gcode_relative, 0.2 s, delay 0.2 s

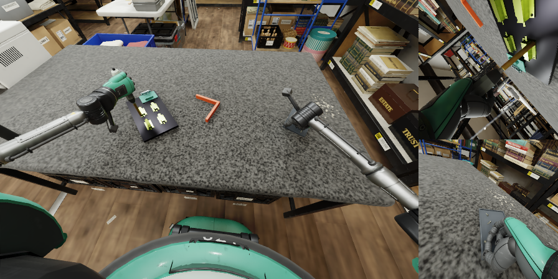R 587 -295 -1, 25 17 -95, 55 -84 0, 0, tips 18 41 106, 20 54 107, 7 45 64, -10 42 57, -21 41 52. L 604 418 173, 75 66 -8, -64 75 15, 0, tips 35 -64 103, 21 -39 66, 6 -38 66, -9 -34 63, -21 -32 60. Base. Camera 135 7 509, 55 7 -83, 10 -99 -2

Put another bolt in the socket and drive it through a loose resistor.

T1 G91 G1 X0.5 Y-0.1 Z3.4
